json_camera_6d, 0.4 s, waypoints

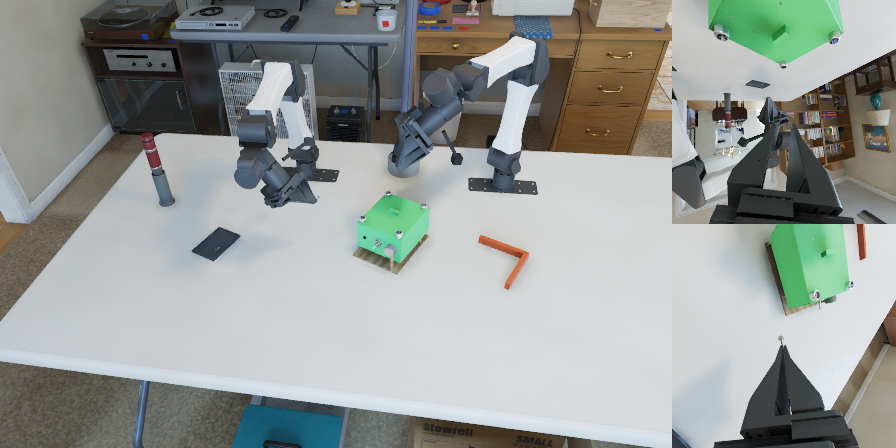R -58 -62 1369, 58 72 38, 61 -8 -79, 1. L 157 -140 1312, -77 61 20, 9 42 -90, 20. Camera 979, -5 -77 -64
{"right": {"position": [-0.058, -0.062, 1.369], "rotation": [0.538, -0.689, 0.486, 0.613, -0.077, -0.787], "gripper": 0.001}, "left": {"position": [0.157, -0.140, 1.312], "rotation": [0.632, 0.675, 0.382, 0.094, 0.422, -0.902], "gripper": 0.020}}

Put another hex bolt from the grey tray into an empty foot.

{"right": {"position": [0.025, -0.088, 1.340], "rotation": [0.593, -0.797, 0.109, 0.329, 0.117, -0.937], "gripper": 0.000}, "left": {"position": [0.146, -0.132, 1.308], "rotation": [0.615, 0.685, 0.391, 0.117, 0.412, -0.904], "gripper": 0.020}}
